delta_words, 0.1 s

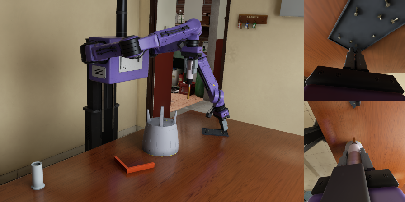R 203 241 1534, 0 100 0, 80 0 -60, 35. L 447 592 1687, 34 93 14, -38 0 93, 8. Base. Camera 619, 1 26 97, 100 -4 0

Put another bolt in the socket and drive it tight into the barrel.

R up 1 close 10 L left 1 down 2 away 1 tipaway 0 open 1
